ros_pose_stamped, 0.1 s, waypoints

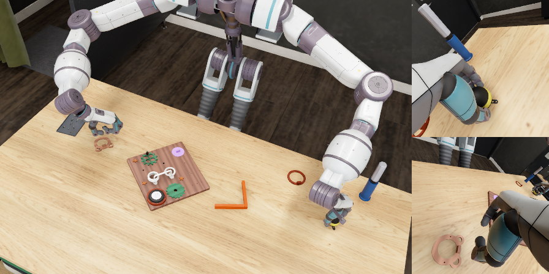R 592 -299 856, 0 2 -100, -60 80 2, 15, tips 25 34 133, 26 83 135, 9 54 92. L 510 693 790, 0 0 -100, 87 -50 0, 49, tips 21 -22 153, 30 -92 155, 6 -91 155. Base. Camera 1550 543 2149, -64 -26 -72, -42 90 5
right_pose: {position: {x: 0.5925, y: -0.2992, z: 0.8559}, orientation: {x: -0.316, y: 0.949, z: 0.011, w: 0.005}}
right_gripper: {position: 0.0145}
right_thumb: {thumb_x: 0.0246, thumb_y: 0.0337, thumb_z: 0.1328}
right_index: {index_x: 0.0260, index_y: 0.0829, index_z: 0.1354}
right_middle: {middle_x: 0.0087, middle_y: 0.0544, middle_z: 0.0924}
left_pose: {position: {x: 0.5095, y: 0.6928, z: 0.7898}, orientation: {x: -0.866, y: -0.500, z: 0.000, w: 0.002}}
left_gripper: {position: 0.0491}
left_thumb: {thumb_x: 0.0214, thumb_y: -0.0218, thumb_z: 0.1534}
left_index: {index_x: 0.0299, index_y: -0.0915, index_z: 0.1547}
left_middle: {middle_x: 0.0061, middle_y: -0.0911, middle_z: 0.1546}
base: {forward: 0.0000, left: 0.0000, turn_left: 0.000}

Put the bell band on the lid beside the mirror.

right_pose: {position: {x: 0.5956, y: -0.3212, z: 0.8070}, orientation: {x: -0.382, y: 0.924, z: 0.002, w: 0.001}}
right_gripper: {position: 0.0139}
right_thumb: {thumb_x: 0.0246, thumb_y: 0.0335, thumb_z: 0.1329}
right_index: {index_x: 0.0260, index_y: 0.0829, index_z: 0.1353}
right_middle: {middle_x: 0.0087, middle_y: 0.0546, middle_z: 0.0918}
left_pose: {position: {x: 0.5090, y: 0.6920, z: 0.7901}, orientation: {x: -0.866, y: -0.500, z: 0.001, w: 0.002}}
left_gripper: {position: 0.0340}
left_thumb: {thumb_x: 0.0214, thumb_y: -0.0260, thumb_z: 0.1525}
left_index: {index_x: 0.0299, index_y: -0.0877, index_z: 0.1537}
left_middle: {middle_x: 0.0061, middle_y: -0.0901, middle_z: 0.1546}
base: {forward: 0.0004, left: -0.0001, turn_left: -0.001}
